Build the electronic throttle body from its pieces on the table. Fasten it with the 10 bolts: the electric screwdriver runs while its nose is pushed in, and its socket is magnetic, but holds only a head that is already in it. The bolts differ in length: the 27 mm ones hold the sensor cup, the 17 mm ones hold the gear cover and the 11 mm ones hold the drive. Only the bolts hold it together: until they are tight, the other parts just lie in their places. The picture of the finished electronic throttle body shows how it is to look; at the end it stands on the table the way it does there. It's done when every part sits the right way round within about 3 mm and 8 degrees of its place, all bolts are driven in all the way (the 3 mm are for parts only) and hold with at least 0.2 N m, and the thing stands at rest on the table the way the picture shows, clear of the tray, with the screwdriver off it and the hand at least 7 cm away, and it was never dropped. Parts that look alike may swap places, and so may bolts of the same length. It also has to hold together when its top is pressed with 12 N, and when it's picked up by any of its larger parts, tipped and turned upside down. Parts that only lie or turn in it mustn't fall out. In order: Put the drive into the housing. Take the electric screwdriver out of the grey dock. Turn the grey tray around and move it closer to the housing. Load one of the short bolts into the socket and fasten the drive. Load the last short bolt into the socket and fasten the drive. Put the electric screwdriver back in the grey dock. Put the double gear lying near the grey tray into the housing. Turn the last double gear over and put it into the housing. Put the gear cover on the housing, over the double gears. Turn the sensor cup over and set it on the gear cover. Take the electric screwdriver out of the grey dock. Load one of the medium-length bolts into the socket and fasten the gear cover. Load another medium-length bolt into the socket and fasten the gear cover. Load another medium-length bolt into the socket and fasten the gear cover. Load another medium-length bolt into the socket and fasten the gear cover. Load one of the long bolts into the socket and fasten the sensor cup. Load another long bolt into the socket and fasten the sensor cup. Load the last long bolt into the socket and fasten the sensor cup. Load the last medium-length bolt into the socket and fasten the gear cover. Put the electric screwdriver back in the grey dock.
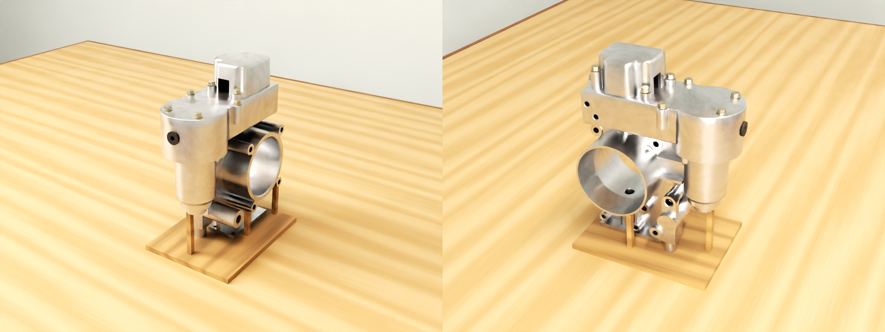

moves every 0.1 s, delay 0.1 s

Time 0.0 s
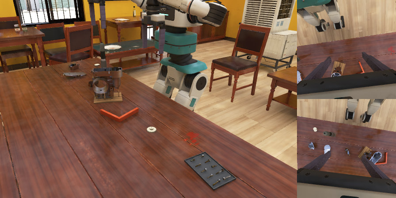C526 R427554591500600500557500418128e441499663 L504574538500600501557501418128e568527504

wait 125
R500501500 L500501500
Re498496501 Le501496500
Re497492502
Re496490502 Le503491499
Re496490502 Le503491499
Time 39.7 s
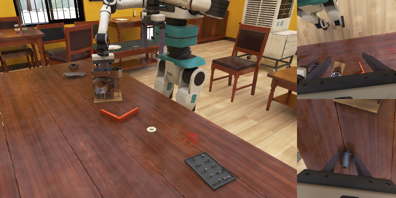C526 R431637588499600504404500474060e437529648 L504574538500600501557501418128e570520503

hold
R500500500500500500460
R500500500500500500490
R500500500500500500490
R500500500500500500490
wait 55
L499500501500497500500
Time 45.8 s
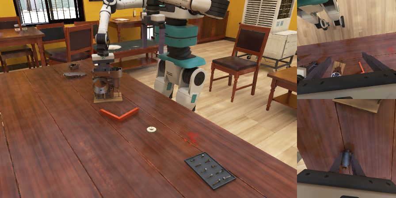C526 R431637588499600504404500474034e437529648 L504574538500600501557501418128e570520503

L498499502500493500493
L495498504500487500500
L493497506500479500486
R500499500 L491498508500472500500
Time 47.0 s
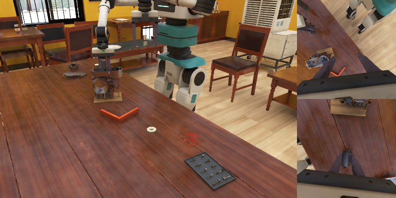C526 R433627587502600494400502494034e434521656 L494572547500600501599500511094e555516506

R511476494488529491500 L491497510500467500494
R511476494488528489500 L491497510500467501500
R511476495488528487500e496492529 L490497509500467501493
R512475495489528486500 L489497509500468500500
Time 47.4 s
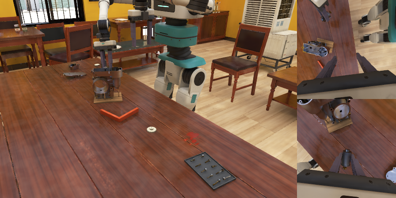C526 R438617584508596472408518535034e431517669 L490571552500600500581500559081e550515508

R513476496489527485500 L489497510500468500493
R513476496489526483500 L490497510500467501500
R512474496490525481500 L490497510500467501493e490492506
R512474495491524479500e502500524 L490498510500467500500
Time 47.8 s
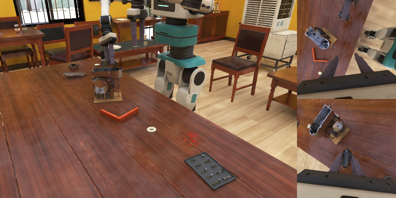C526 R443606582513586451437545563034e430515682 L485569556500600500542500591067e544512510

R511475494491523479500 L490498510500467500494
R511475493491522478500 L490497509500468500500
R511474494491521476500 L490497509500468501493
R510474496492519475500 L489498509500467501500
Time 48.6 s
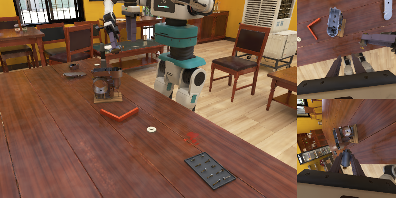C526 R452584577522555419529575559034e433519702 L476567565501600500445500584042e534507517

R513480497493512471500 L489499509500468501500
R512486497493511470500 L489497509500467501500
R512494497493510469500 L489497510500467500503
R511500497493508470500e515551511 L490497510500469500500
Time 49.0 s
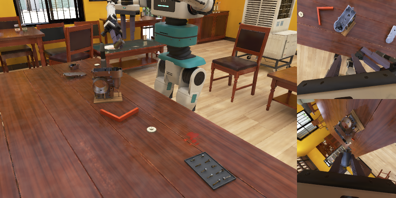C526 R457576575524534409570558541034e436531709 L471566569500600500412500547042e529504521

R510505497494506473500 L490498509500471500500
R509508497494504474500e519546504 L491498509500473500500
R510511497494503474500 L491497509500473501496
R508510498495503476500 L492498507500476500500
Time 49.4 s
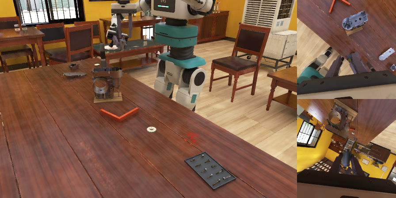C526 R462578574526514404592526529034e444553712 L466565573501600500400501503045e525502526

R506507500497502482500 L495498505500483500500
R504503501498501490500 L498499503500490500505
R503500500498500496500 L499499501
L500499500500499500500
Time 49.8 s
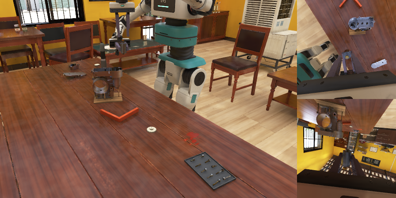C526 R464582574525501403597501525034e451565713 L464564575501600500403501475040e523500529

hold
L500500500
hold
hold
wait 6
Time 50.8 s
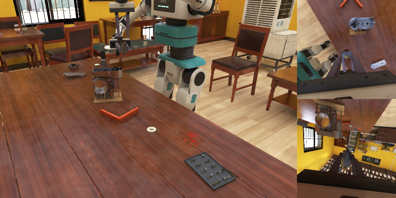C526 R464582574525500403597501525034e452566713 L464564575501600500403501475040e523500529

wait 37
L500502500500500500490
L501505501
L501509501499499501482
L500512500
L500513501
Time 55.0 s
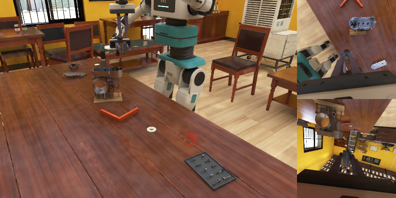C526 R464582574525500403597501525034e452566713 L464566575500600499403500474022e523501529

L500512500
L500510500
L500509500
L500507501e499499501
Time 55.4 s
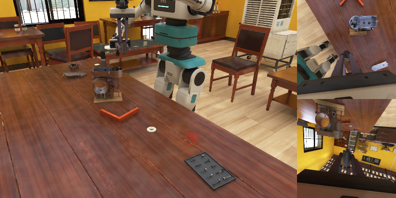C526 R464582574525500403597501525034e452566713 L464571575500600499404500474022e522503528

L500505500
L500503500
R500499500
hold
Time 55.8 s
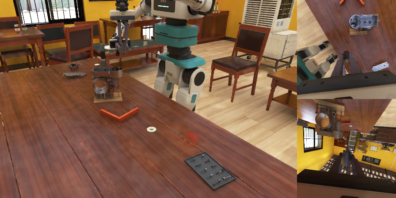C526 R464582574525500403597501525034e452566713 L464574575500600499404500474022e522503528

hold
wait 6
L500501500499500500497
hold
L500500500500500500500
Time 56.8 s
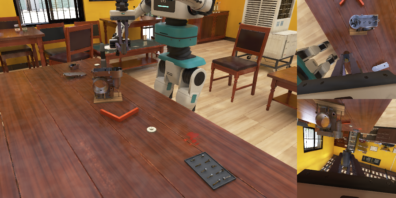C526 R464582574525501403597501525034e452566713 L464574575500600498404500474022e522503528

L500500500500500500508
hold
L500501500500500500497
hold
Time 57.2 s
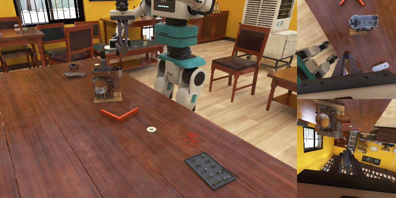C526 R464582574525501403597501525034e452566713 L464574575500600498404500474020e522503529

hold
L501500500500500500497
hold
hold
R500499500 L500501500
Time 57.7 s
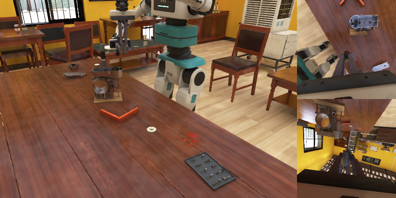C526 R464582574525501403597501525034e452566713 L464574575501600498403500474016e522503528

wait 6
L500500501500500501492
L500500501500500501492
L500500500500500500492
hold
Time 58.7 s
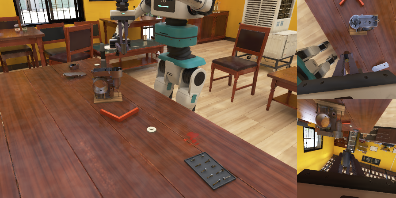C526 R464582574525501403597501525034e452566713 L464574575500600498404500474016e522503528

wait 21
R500499500500500500526
hold
hold
hold
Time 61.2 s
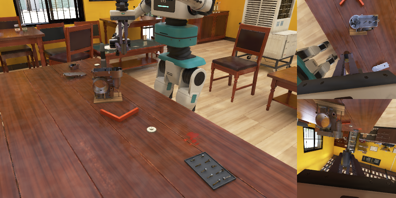C526 R464582574525501403597501525037e452566713 L464574575500600498404500474016e522503528

hold
hold
hold
hold
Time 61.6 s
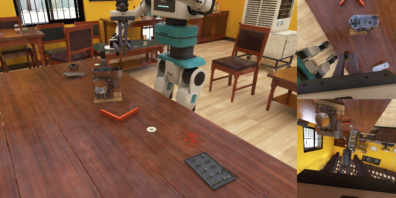C526 R464582574525500403597501525060e452566713 L464574575500600498404500474016e522504528

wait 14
R500500502
R500500505
R498499511
R496499517
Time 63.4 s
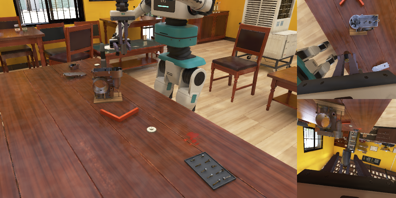C526 R464582575525501403597501525060e452565714 L464574575500600498404500474016e522503528

R494497521501500500500 L500499499500501500500
R491491523504500501500 L500498496500504500500
R489485520508499502500 L499498489501509500500
R487479515511499503500 L498497482501514500500
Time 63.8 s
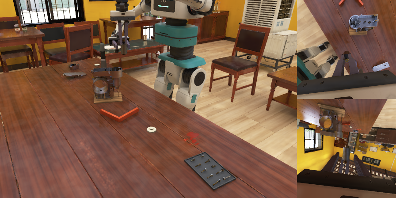C526 R461580584525504403597500525060e453558722 L464574575500600498403500476016e522504528

R486478511513500504500e487452509 L498497477500517500500
R485483510514500504500 L498496478500519500500
R485488510514500504500e493463503 L499496479500519500500
R484491510515500504500 L499496478500520500500
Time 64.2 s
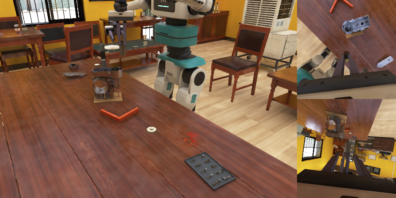C526 R455572589524523406597501525060e447538726 L463573566500600499400500501016e526505524

R483497512519499505500 L497495474500523500500
R479503515523500506500 L496496470500525500500
R474507517527500507500 L496498467500528500500
R471509519529500508500 L496499467500530500500
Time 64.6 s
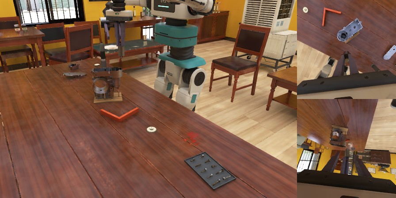C526 R448570595522551417597501526060e445525725 L461572554500600500406500535016e529507521

R470509521530501509500 L496498465500531500500
R470509522531501509500 L497498464500531500500
R469509522531500509500 L497499464500531500500
R469509522531499508500 L496500464499531500500
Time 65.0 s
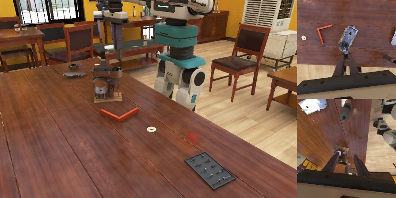C526 R434575605513584448597500525060e439516715 L459572539500600500433500574016e532510518

R472508521528500508500 L495502467499529500500
R476506520525500507500 L496504471500526500500
R483503515520499505500 L497504479500519500500
R491501510513499504500 L498503488500512500500
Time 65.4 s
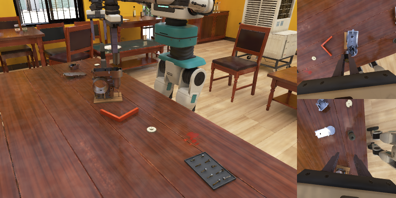C526 R421578615503599488597500525060e433509698 L457574524500600501470500596016e532512517

R497501506506500502500 L499501495500506500500
R500501502502500501500
hold
hold
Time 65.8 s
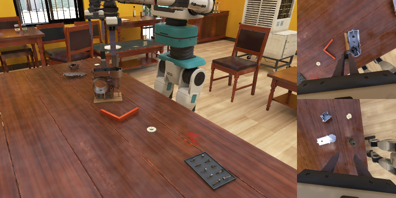C526 R419578618500600500597500525060e433507692 L457575520500600501481499598016e532513518

hold
hold
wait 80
L500499503
L499500509500501500500
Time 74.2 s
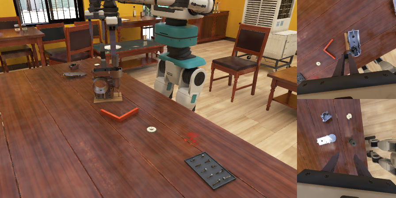C526 R419578618499600500597501525060e433507692 L457575521500600501481499598016e532513518

L497501518
L495503527500500499500
L495506528500500498500
L497510521500501498500
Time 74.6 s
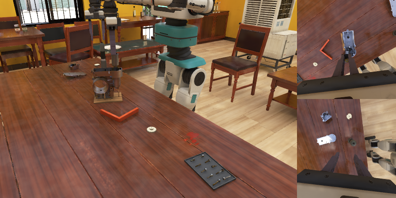C526 R419578618499600500597501525060e433507692 L455576530501600501482500598016e530513519

L499514511500501498500
L500516503501500498500
L499516500501499496500
L498516500501500494500
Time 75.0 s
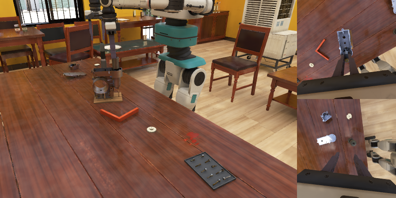C526 R419578618499600500597501525060e433507692 L455583534505600501482500598016e526516521

L497514500501500493500
L497512499501500493500
L497509500501500495500
L499506500500500497500
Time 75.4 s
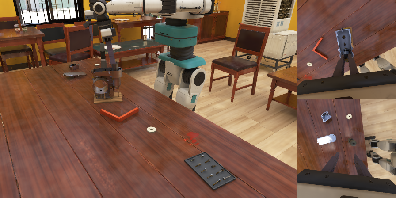C526 R419578618499600500597501525060e433507692 L453590534515599503482500598016e519520528

L501503500
hold
hold
hold
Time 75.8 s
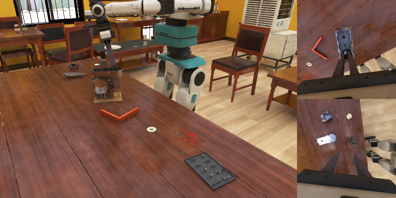C526 R419578618499600500597501525060e433507692 L453592534517599503482500598016e517521530

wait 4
L500500500
L500501500
L499501500
L498501499
L498500499
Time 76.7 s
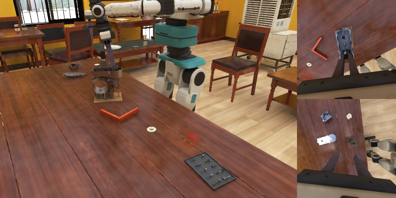C526 R419578618499600500597501525060e433507692 L453592533517599503482500598016e517522530

L498500499500500501500
L499500499499500502500
L501500500499500504500
L502499500499500505500
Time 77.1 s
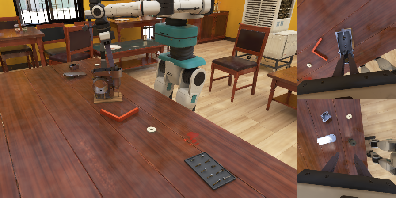C526 R419578618499600500597501525060e433507692 L452593533515599503482500598016e517522530

L502499500499500505500
L503500500499500504500
L503500501499500504500
L503500500500500504500
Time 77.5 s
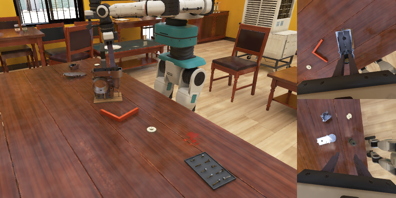C526 R419578618499600500597500525060e433507692 L453594533508600501482500598016e523522524

L504500500500500504500
L503501500
L502502500499500501500
L501503501
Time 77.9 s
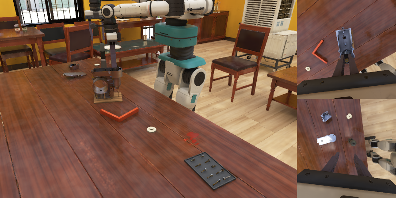C526 R419578618499600500597501525060e433507692 L455594533502600501482500598016e527522520

L501503501
L501504500
L500504501
L500504501
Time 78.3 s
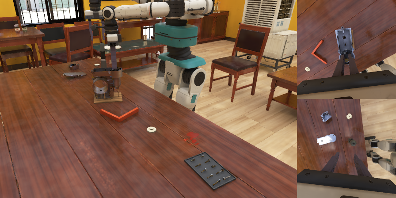C526 R419578618499600500597501525060e433507692 L455596533501600500482500598016e528523520

L500504500
L500504500
L500503501
L500503501
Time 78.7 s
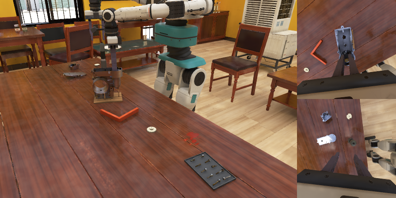C526 R419578618499600500597501525060e433507692 L455599533502600500482500598016e527524520

L501504501
L501505501e501499499
L500505500
L500504500
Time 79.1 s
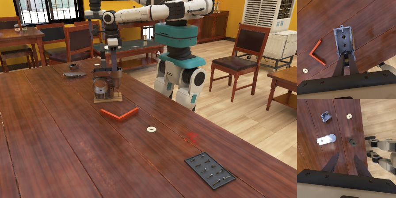C526 R419579618499600500597501525060e433507692 L455602534501600500482501598016e527525520

L500504500
L500504499
L500503499
L500502499
